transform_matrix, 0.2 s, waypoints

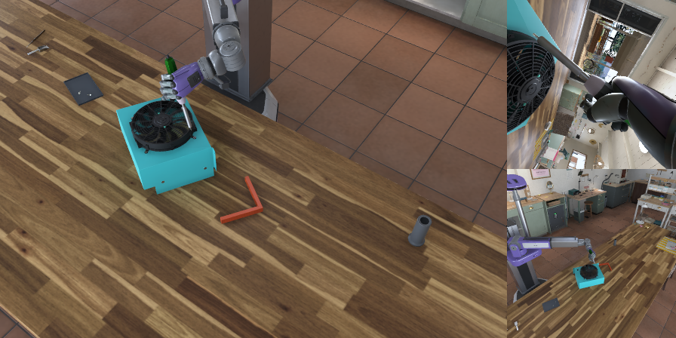R 718 405 298, 31 -89 -34, 95 31 5, 0, tips 35 64 102, 19 32 74, 5 29 74, -8 26 68, -19 28 64. Base. Camera 1496 1298 1344, -52 -37 -77, -59 81 0
matrix: -0.065 0.950 0.306 0.718 0.336 0.309 -0.890 0.405 -0.940 0.045 -0.339 0.298; gripper: 0.000; thumb: 0.035 0.064 0.102; index: 0.019 0.032 0.074; middle: 0.005 0.029 0.074; ring: -0.008 0.026 0.068; little: -0.019 0.028 0.064
base: 0.000 0.000 0.000

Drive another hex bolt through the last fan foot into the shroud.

matrix: -0.139 0.900 0.414 0.726 0.093 0.428 -0.899 0.445 -0.986 -0.087 -0.143 0.296; thumb: 0.034 0.066 0.101; index: 0.019 0.032 0.073; ring: -0.009 0.026 0.068; little: -0.017 0.030 0.057
